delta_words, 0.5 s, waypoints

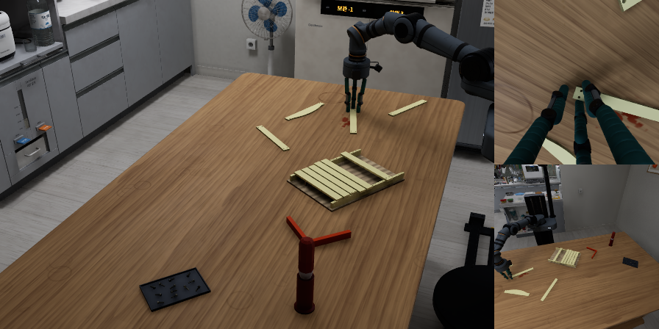R 400 931 2095, 0 100 0, 78 0 -63, 29. Base. Camera 945, -1 49 87, 100 2 0

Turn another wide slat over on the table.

R up 125 away 8 tipaway 33 tipright 5 close 2
